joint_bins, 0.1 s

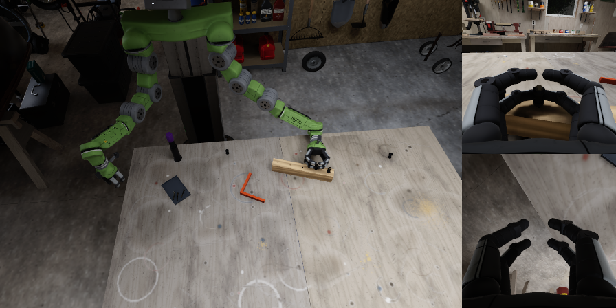R joints 20 13 70 27 124 143 44, 560 -370 137, 0 -1 -100, 50 87 -1, 28, tips 18 -22 147, 18 22 147, -18 22 147, -18 -22 147. L joints 66 31 18 21 122 -92 7, 536 622 99, 98 -18 0, -18 -98 0, 7, tips 18 12 130, 18 -10 130, -18 -12 131, -18 12 131. Torso joints 637. Base. Camera 1278 241 1286, -59 -3 -81, 4 100 -7

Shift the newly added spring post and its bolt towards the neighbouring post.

128 128 128 128 128 128 128 57 128 128 128 128 128 128 128 128 128 128 128 128 128 129 126 127 128 128 127 13 128 128 128 128 128 128 128 128 128 128 128 128 128 128 128 128
